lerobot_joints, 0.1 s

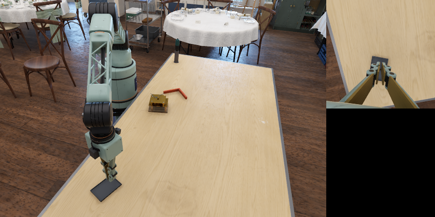R joints 89 59 63 0 59 -135, 47 -996 70, 0 1 -100, 72 -69 -1, 6. Torso joints 50. Base. Camera 202 -1598 867, 9 80 -59, 100 -9 2
{"j1.pos": 89.0, "j2.pos": 58.6, "j3.pos": 63.1, "j4.pos": 0.3, "j5.pos": 58.8, "j6.pos": -135.2, "grip.pos": 3, "t1.pos": 49.6, "forward.pos": 0.0, "left.pos": 0.0, "turn_left.pos": 0.0}

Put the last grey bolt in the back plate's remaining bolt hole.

{"j1.pos": 88.9, "j2.pos": 58.3, "j3.pos": 63.8, "j4.pos": 0.1, "j5.pos": 58.0, "j6.pos": -135.0, "grip.pos": 0, "t1.pos": 49.6, "forward.pos": 12.7, "left.pos": 28.2, "turn_left.pos": 0.0}
